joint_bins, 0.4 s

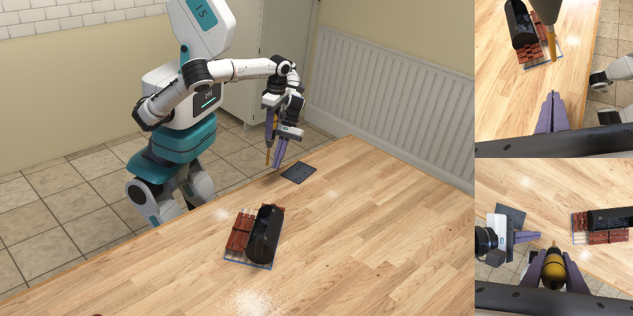R joints 136 8 -114 83 -43 84 62, 425 -13 293, 0 -1 -100, 0 -100 1, 36. L joints 88 47 -91 110 -77 59 -29, 434 56 112, 2 -53 -85, -100 -3 0, 2. Torso joints 286. Base. Camera 935 -1310 1094, -37 75 -55, 88 48 6

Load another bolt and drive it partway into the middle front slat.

127 128 127 131 127 125 130 52 91 140 147 125 160 91 78 1 128 128 128 128
